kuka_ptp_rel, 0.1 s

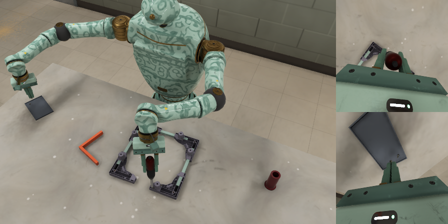R joints 97 69 -84 65 -125 105 -86, 542 -572 55, -1 0 -100, 76 -65 0, 2. L joints 108 26 -78 67 100 -115 105, 722 239 194, 38 22 -90, 50 -86 0, 32. Torso joints 185. Base. Camera 1201 548 1134, -60 -30 -74, -44 90 0

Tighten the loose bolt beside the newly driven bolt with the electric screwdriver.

R: PTP_REL {A1 0.02, A2 0.01, A3 -0.01, A4 0.07, A5 -0.03, A6 0.03, A7 0.05}
R: GRIP(0.2)
L: PTP_REL {A1 -0.11, A2 0.15, A3 0.00, A4 0.20, A5 -0.07, A6 0.09, A7 0.03}
L: GRIP(21.6)
